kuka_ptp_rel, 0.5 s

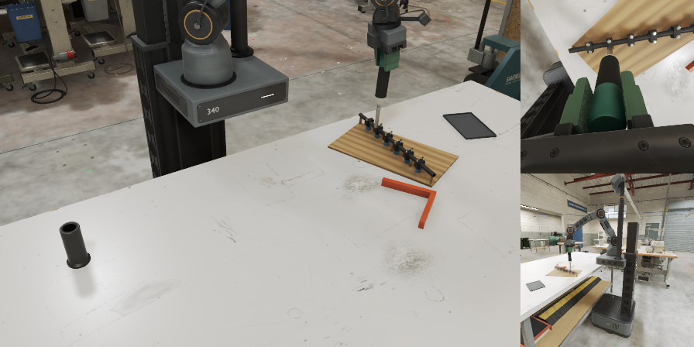R joints -47 26 101 8 45 141, 375 370 238, 2 17 -98, 99 -16 -1, 30. Torso joints 525. Base. Camera 1267 -544 732, -71 42 -57, 51 86 -1

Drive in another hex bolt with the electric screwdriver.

PTP_REL {A1 0.11, A2 0.39, A3 0.05, A4 0.09, A5 -0.41, A6 -0.22}
GRIP(0.0)
